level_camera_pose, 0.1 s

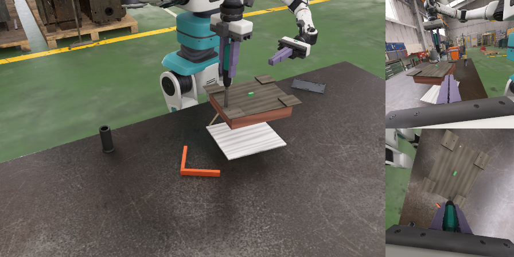R 109 486 963, 0 100 -2, 64 -2 -76, 27. L 319 588 1253, -74 14 -66, -67 0 74, 2. Base. Camera 802, 0 59 81, 100 0 0
R527621491500600498564498424027 L580647563426514434433500574002 B500500500

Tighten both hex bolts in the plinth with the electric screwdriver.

R527622491500600500577500437000 L580647563426514434433500574000
